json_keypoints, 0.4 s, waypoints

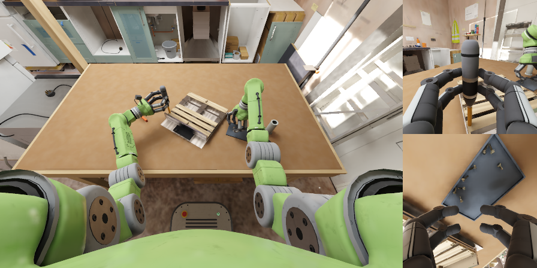R 562 -188 797, -16 18 -97, -94 -34 9, 34, tips 18 -25 130, 18 25 130, -18 25 130, -18 -25 130. L 670 200 922, 65 -76 0, -76 -65 -2, 23, tips 19 20 145, 18 -19 145, -18 -18 145, -18 20 146. Base. Head 0 58. Camera 101 0 1459, 53 0 -85, 0 -100 0
{"right": {"points": [581.2, -209.6, 913.8, 587.6, -178.4, 795.0, 537.3, -196.9, 799.6], "thumb": [18.4, -24.9, 130.3], "index": [18.4, 24.9, 130.4], "middle": [-18.4, 25.1, 130.5], "ring": [-18.4, -24.9, 130.4]}, "left": {"points": [592.5, 291.8, 921.3, 653.7, 186.4, 921.5, 686.4, 214.0, 922.2], "thumb": [18.5, 19.8, 145.4], "index": [18.4, -19.0, 145.4], "middle": [-18.4, -18.5, 145.3], "ring": [-18.4, 20.4, 145.9]}, "base": [0.0, 0.0, 0.000], "head": [0.000, 1.011]}

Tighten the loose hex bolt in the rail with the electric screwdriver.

{"right": {"points": [581.7, -209.3, 913.4, 588.0, -178.2, 794.6, 537.7, -196.6, 799.3], "index": [18.4, 25.0, 130.3], "middle": [-18.4, 25.2, 130.4], "ring": [-18.4, -24.9, 130.3]}, "left": {"points": [592.3, 292.1, 916.6, 658.8, 191.3, 916.1, 680.3, 209.3, 916.5], "thumb": [18.3, -11.5, 128.3], "index": [18.4, 22.6, 120.8], "middle": [-18.4, 23.1, 120.8], "ring": [-18.4, -24.1, 117.9]}}
